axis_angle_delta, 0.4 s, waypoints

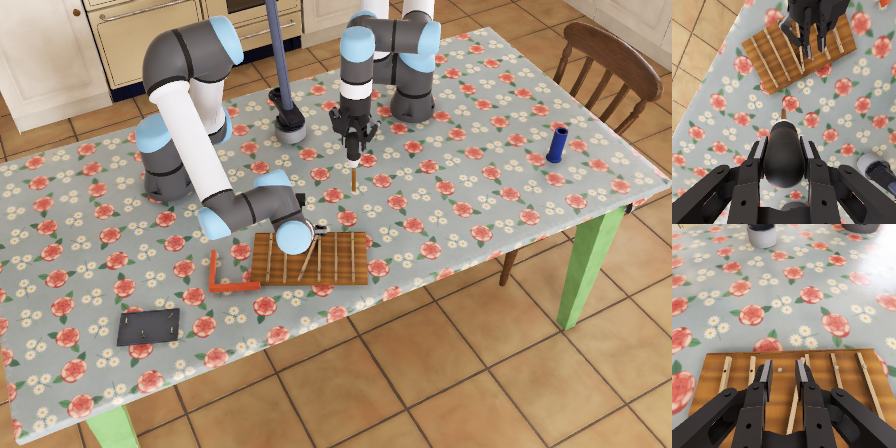R 483 -156 852, -65 33 -68, 45 89 0, 26. L 448 8 1066, 3 -4 -100, -79 -61 0, 35. Camera 1603 -565 2151, -62 28 -73, 42 91 -1

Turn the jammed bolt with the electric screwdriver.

right position: -1.1 -1.3 0.0; rotation: 0.18 0.18 -0.97 33.0
left position: 0.6 -8.6 -1.2; rotation: 0.00 0.00 1.00 15.5; gripper: 2.5
